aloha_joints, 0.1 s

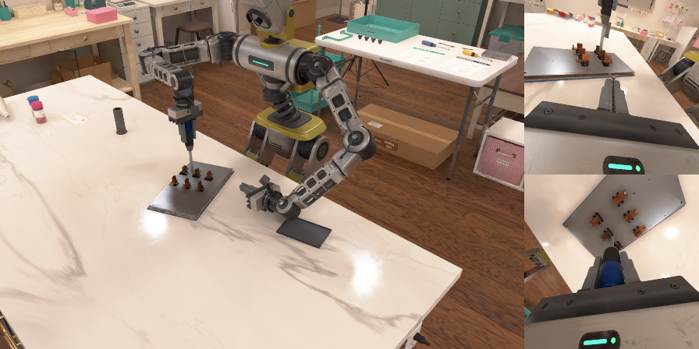R joints 83 35 -84 113 -94 93 -9, 386 -94 935, 0 2 -100, 100 -5 0, 31. L joints 47 57 -90 82 -10 63 -129, 360 149 819, -8 -99 -13, -100 9 0, 2. Torso joints 400. Base. Camera 1246 1035 1683, -62 -56 -54, -67 74 0
[0.813, 0.991, -1.563, 1.434, -0.177, 1.105, -2.245, 0.02, 1.445, 0.605, -1.459, 1.969, -1.647, 1.625, -0.163, 0.28, 0.400, 0.000, 0.000, 0.000]

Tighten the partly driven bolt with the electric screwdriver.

[0.813, 0.991, -1.563, 1.434, -0.177, 1.105, -2.245, 0.00, 1.440, 0.604, -1.462, 1.971, -1.653, 1.621, -0.159, 0.00, 0.400, 0.000, 0.000, 0.000]
